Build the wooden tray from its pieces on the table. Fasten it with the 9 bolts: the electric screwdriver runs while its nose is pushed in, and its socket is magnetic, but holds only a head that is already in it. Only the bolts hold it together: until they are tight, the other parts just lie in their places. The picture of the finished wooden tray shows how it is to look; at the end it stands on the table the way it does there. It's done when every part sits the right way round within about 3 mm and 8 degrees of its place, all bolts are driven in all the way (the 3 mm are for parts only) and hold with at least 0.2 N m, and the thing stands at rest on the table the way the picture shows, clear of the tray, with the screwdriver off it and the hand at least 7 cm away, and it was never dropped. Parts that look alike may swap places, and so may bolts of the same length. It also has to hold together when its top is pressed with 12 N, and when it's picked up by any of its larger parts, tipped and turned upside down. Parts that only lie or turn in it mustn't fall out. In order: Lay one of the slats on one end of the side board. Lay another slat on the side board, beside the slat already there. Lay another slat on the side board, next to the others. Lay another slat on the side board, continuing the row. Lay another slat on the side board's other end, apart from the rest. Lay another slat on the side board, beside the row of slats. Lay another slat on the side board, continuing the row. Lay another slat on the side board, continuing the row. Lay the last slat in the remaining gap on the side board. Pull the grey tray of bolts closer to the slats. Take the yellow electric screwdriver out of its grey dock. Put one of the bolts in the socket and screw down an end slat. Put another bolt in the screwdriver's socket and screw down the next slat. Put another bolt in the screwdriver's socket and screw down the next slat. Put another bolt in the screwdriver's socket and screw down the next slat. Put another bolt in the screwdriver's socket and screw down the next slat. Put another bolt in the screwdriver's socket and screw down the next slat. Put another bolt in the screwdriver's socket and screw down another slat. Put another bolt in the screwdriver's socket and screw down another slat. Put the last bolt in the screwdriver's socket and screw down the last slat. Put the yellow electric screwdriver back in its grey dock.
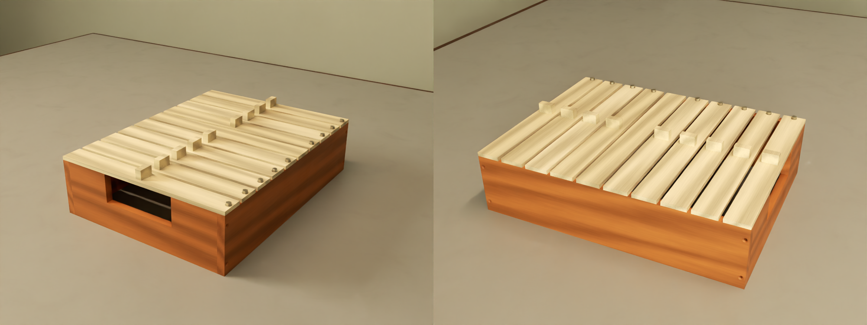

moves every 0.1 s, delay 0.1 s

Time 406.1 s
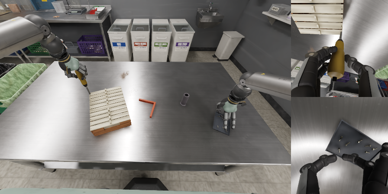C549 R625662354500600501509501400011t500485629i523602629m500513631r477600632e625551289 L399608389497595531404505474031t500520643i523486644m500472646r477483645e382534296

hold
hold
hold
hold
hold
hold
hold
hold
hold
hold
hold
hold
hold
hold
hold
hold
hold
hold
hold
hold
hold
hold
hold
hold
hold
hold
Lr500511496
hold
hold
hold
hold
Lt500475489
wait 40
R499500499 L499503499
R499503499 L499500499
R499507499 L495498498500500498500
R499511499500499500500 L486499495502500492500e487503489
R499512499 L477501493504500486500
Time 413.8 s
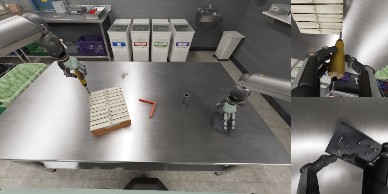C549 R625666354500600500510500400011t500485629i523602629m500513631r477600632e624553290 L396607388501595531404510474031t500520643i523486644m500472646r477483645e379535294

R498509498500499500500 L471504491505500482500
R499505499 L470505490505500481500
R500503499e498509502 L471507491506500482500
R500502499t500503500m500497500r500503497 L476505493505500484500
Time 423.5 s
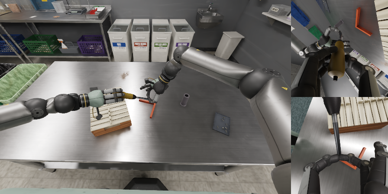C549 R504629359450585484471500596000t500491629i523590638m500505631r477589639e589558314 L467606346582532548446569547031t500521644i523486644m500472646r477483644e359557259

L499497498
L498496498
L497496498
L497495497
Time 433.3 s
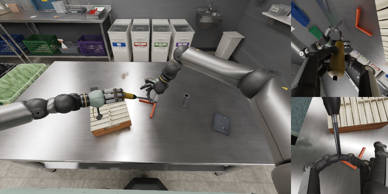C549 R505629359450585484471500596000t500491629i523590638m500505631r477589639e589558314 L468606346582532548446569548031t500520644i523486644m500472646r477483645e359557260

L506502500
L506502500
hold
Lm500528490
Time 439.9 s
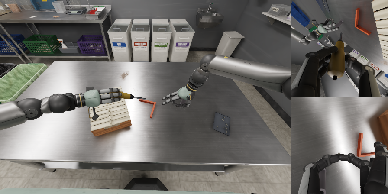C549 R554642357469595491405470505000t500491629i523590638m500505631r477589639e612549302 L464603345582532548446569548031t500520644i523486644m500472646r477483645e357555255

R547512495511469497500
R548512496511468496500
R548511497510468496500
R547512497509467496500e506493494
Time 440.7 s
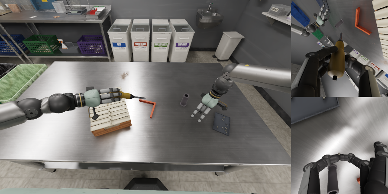C549 R596653355487599496444489418000t500491629i523590638m500505631r477589639e621545293 L464603345582532548446569548031t500520644i523486644m500472646r477483645e357555255

R548511496505467495500
R547511496505467495500e507508493
R543513496504469495500 Li500504498
R536515497503473495500e503512496
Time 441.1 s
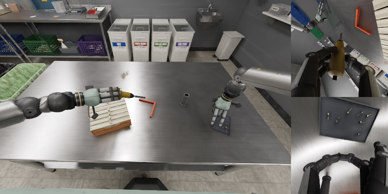C549 R616658353495600498488497401000t500491629i523590638m500505631r477589639e625549290 L464602345582532548445569548031t500520644i523486644m500472646r477483645e357554256

R528516498503479496500 Le501502502
R518517497501487497500e498512502
R509516499501493498500
R504516498
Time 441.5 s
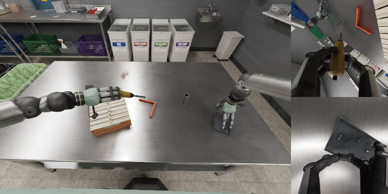C549 R625666353500600500510500401000t500491629i523590638m500505631r477589639e625553290 L464602345582532548445569548031t500520644i523486644m500472646r477483645e357554256

R501508500
hold
hold
hold
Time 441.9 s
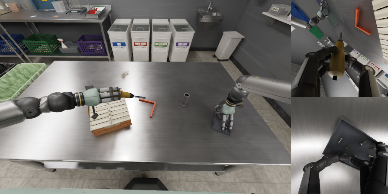C549 R625667353501600499511498401000t500491629i523594636m500505631r477591639e624554291 L464602345582532548446569548031t500520644i523486644m500472646r477483645e357554256

R501503498502500501500r500499500
hold
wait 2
Rt500502498i500497502m500497498
Rt500501500i500499500m500499500r500500501
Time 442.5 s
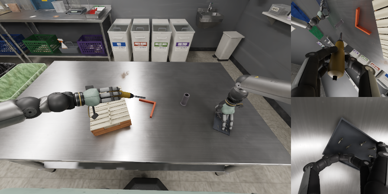C549 R625667354501600498511498401000t500491629i523594636m500505631r477591638e623554292 L464602345582532548446569548031t500520644i523486644m500472646r477483645e357554256

Rt500499500i500499500m500501500r500500501
Ri500500501r500499500
Rt500498500i500499501m500501500r500496502
Rm500502500r500497501
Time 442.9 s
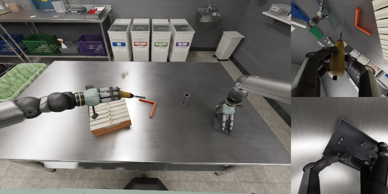C549 R625667353501600499511498401000t500490629i523597634m500506631r477592637e624554291 L464602345582532548446569548031t500520644i523486644m500472646r477483645e357554256

Rt500497500m500503500r500499501
Rt500498500i500497502m500503500
Rt500499500i500496503
Rr500499500
Rt500499500i500495504m500502500r500498501
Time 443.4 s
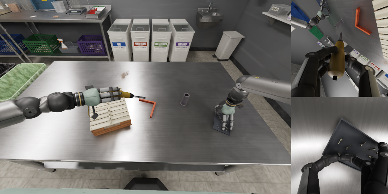C549 R625667353500600499511499401004t500488629i523596634m500510631r477592637e624554291 L464602345582532548446569548031t500520644i523486644m500472646r477483645e357554256

Rt500498500i500499501m500503500r500502498
Ri500501500r500507495
Ri500503498r500509493
R500500498i500503498m500502500r500509493
R499496499t500499500i500504497r500505496
R499491500t500498500i500504496
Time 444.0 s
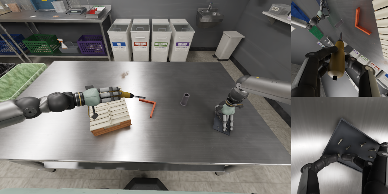C549 R625668353500600499511499401008t500487629i523601631m500512631r477602630e624554291 L464602345582532548445569548031t500520644i523486644m500472646r477483645e357554256

R500488500i500502498
R500488499
R500490499
R500492499
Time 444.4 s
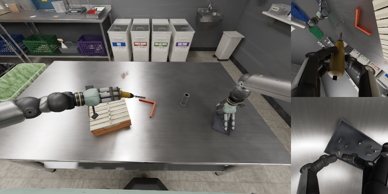C549 R625663353500600500511500401010t500485629i523603629m500513631r477603629e625552289 L464602345582532548445569548031t500520644i523486644m500472646r477483645e357554256

hold
hold
hold
hold
hold
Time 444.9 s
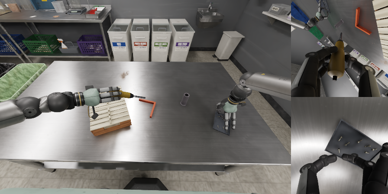C549 R625662353500600500511500401010t500485629i523603629m500513631r477603629e626551289 L464602345582532548445569548031t500520644i523486644m500472646r477483645e357554256

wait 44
R500500499
R499505499501502500500 L498498499
R498510499501503500500 L496497498500501499500
R498512499500503500500 L493494497
R499511499500503500500 L491492497499501499500
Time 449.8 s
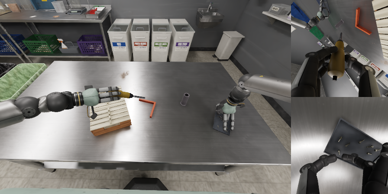C549 R625666354500600501507501400010t500485629i523603629m500513631r477603629e625554290 L463601345583532547446569548031t500520644i523486644m500472646r477483645e357554254

R499508499 L493493498499502500500
R499504499t500503500m500497500 L497497499499502500500
Rt500506500m500494500 L503500500
R500501498t500505500m500494499 L508503501
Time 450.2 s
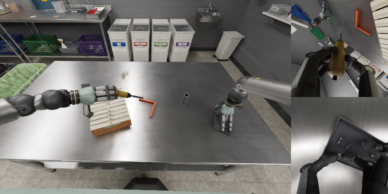C549 R624668354500600501506501400006t500487629i523604628m500511631r477603629e624555291 L461600345583532545447570548031t500520644i523486644m500472646r477483645e357554254

Rt500504500m500494499 L508503501
Rt500504500 L506502501
Rm500497500
Rt500499500m500499500
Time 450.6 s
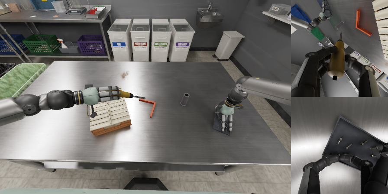C549 R624668354500600500506500400000t500491629i523604628m500506631r477603629e624555290 L464602346584532545447570548031t500520644i523486644m500472646r477483645e357554256

Rt500501498i500497503m500496497r500498502
Rt500503498i500494505m500493496r500495505
R500499499t500503498m500495497r500494505
R500498499i500494505m500494497r500494505
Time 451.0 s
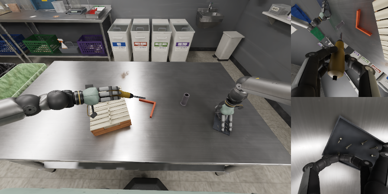C549 R624668354500600500506500400000t500491629i523602629m500505630r477599632e624555291 L464602346583532545447570548031t500520644i523486644m500472646r477483645e357554256

R501495499t500504497i500494505r500494505
R501493499i500494505m500493496r500494505
R500492499t500505497i500494505m500492495r500494504
R497491499500502501500i500494505m500491495r500496503
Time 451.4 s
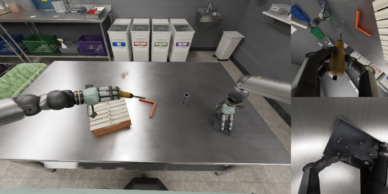C549 R624666353500600501506501400000t500491629i523596635m500505630r477593638e625554289 L464602346583532545447570548031t500520644i523486644m500472646r477483645e357554256

R490489500500506502500i500493505r500497502
R482487500499512502500i500493504r500496503
R473487500498519503500r500497502
R465487500498525504500i500495503 Lm500527491
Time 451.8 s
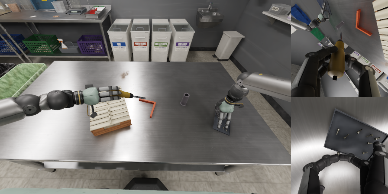C549 R617661354496600500488499401000t500491629i523588640m500505631r477589640e625553289 L464602346583532545447570548031t500520644i523486644m500472646r477483645e357554256

R460488500497528505500i500493504
R456487501496530505500i500493504r500501499
R455486501495531505500
R453485501494532505500i500497501
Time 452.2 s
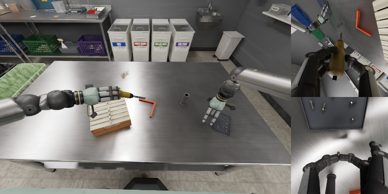C549 R598656355489599498447492416000t500491629i523581644m500505631r477585643e624553291 L464602346583532545447570548031t500520644i523486644m500472646r477483645e357554256

R454486501493533505500
R454485501493532505500i500498501
R454485501492532504500i500498501
R455484501491532504500
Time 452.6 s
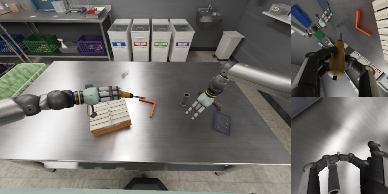C549 R578650355481598494415480451000t500491629i523579645m500505631r477584643e620555295 L464602346583532545447570548031t500520644i523486644m500472646r477483645e357554256

R454484502491531504500e485496514
R454485501491530504500 Le501500502
R455484502490530503500
R454485503489530504500e480499516
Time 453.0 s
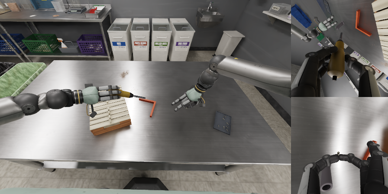C549 R558643357472596492404472497000t500491629i523578645m500505631r477584643e614554301 L464601346584532545447570548031t500520644i523486644m500472646r477483645e357554256

R455488501488530503500
R454485502488531503500
R454485500487531503500e480504513
R455485500486530503500e479498513 Le500502502
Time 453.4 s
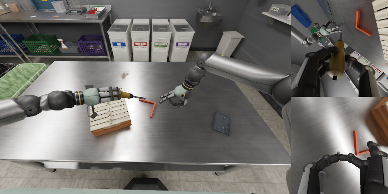C549 R538639357464593489415472545000t500491629i523578645m500505631r477584643e606557306 L464603345584532545447570548031t500520644i523486644m500472646r477483645e358554256

R455485501485529502500
R456486501485529502500e477504513
R455485502485528502500
R459487501486526502500
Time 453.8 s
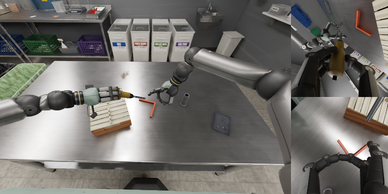C549 R518632358456589486443485581000t500491629i523578645m500505631r477584643e596556311 L464602346584532545447570548031t500520644i523486644m500472646r477483645e358554256

R464488500487523502500
R472490501489518501500e483500507 Lm500528490
R482494500492512501500 Le501501502
R490495499496507501500
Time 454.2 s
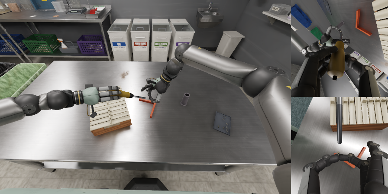C549 R505627359451585484468499595000t500491629i523578645m500505631r477584643e589555314 L464602345583533544447570548031t500520644i523486644m500472646r477483645e358554256

R496496499499503501500
hold
hold
R501498499
hold
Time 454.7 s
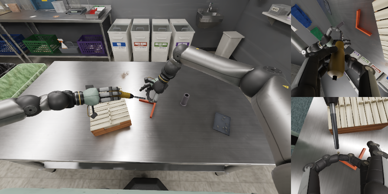C549 R504627359450585484470500595000t500491629i523578645m500505631r477584643e589556314 L464603345584532545447570548031t500520644i523486644m500472646r477483645e358555256

hold
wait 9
R501500498
hold
hold
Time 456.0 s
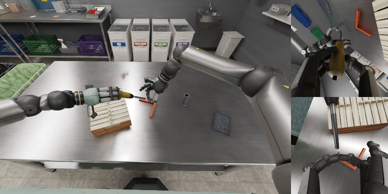C549 R504627359450585484470500595000t500491629i523578645m500505631r477584643e589557314 L464603345584532545447570548031t500520644i523486644m500472646r477483645e358555256

hold
R501499499
hold
L503499500
L505499502
R501498499 L505499502
L504500501
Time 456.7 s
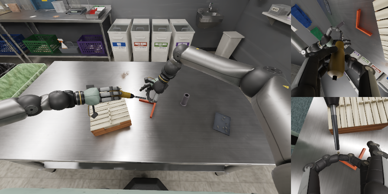C549 R504627359450585484470500595000t500491629i523578645m500505631r477584643e589556314 L465603346584532544447570548031t500520644i523486644m500472646r477483645e358555258

L504501500
R501499498 L505501500
L505501500
L506501500i500504499
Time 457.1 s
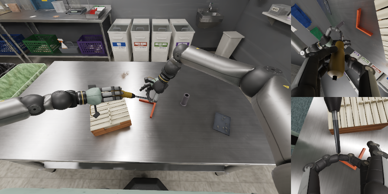C549 R504627359450585484470500595000t500491629i523578645m500505631r477584643e589556314 L466604347584532545447570548031t500520644i523486644m500472646r477483645e359555259

L506502500
L506502500
R499498498500500500500 L506502499
L506501499
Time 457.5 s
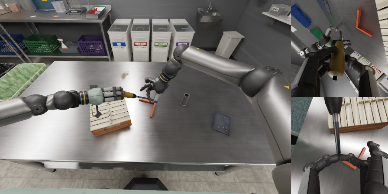C549 R505628359450585484470500595000t500491629i523578645m500505631r477584643e589556314 L468605348584532545447570548031t500520644i523486644m500472646r477483645e359556261

L505501499
Rm500491494
hold
L504500498
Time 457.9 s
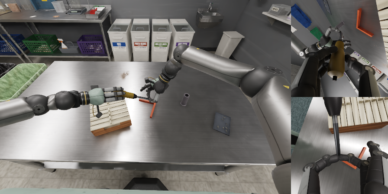C549 R505628359450585484470501596000t500491629i523578645m500504630r477584643e589556314 L468605348584532544448570548031t500520644i523486644m500472646r477483645e359556261

hold
hold
L501498498
L499496497
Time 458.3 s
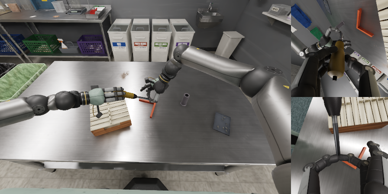C549 R505628359450585484470501596000t500491629i523578645m500504630r477584643e589556314 L468605347584532544448570548031t500520644i523486644m500472646r477483645e359556261

L499496497
hold
hold
hold
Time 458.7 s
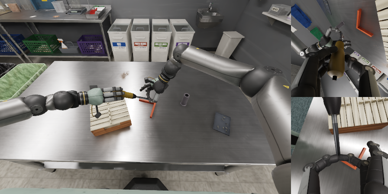C549 R504627359450585484470500595000t500491629i523578645m500504630r477584643e589556314 L467604347584532544447570548031t500520644i523486644m500472646r477483645e359555260

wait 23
Rm500493495
Rt500502499m500497498r500502499 L501498499
Rt500499500m500501500r500501500
R500500499 L500498499
Rm500501500 L500498499
R501501499t500498500m500502500r500499500 L498497498
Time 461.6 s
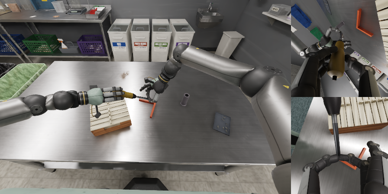C549 R504627359450585484470500595000t500490629i523578645m500505630r477584643e588556314 L467604347584532544447570548031t500520644i523486644m500472646r477483645e359555260

R503501499t500497500i500505498m500504500r500503498 L496495497
R506502500t500494500i500509495m500508500r500507496 L494493496
R508503500i500514492r500512492 L493492496
R510500500500501500500t500497500i500516490r500511492 L492494497500499501500
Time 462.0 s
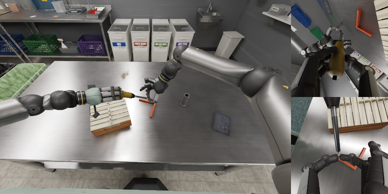C549 R505628360450585484470500595006t500487629i523584642m500510630r477588640e589557314 L465602346584532545447570548031t500520644i523486644m500472646r477483645e358555257

R512495499499503499500i500514490r500508494 L492496499500497502500
R519491496498505497500i500510492r500508493 L487497501500495505500
R527490492497507495500i500506495r500506495e517488494 L480498503499492508500
R537491492496509494500i500504497e522483491 L474498505499489511500e497496487
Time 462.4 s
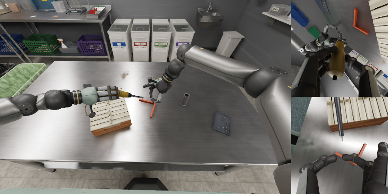C549 R512626359452586485476503597011t500485629i523599632m500513630r477599632e595554312 L459602347579537549441567544031t500520644i523486644m500472646r477483645e357554251

R542494492496510494500i500502498r500502498e523484489 L470498505499487513500
R545498492496511493500e524484487 L468497506499486514500e498494490
R546503491496511493500 L468500506498486514500
R546504491496512493500i500504497r500503497 L467500507498486513500
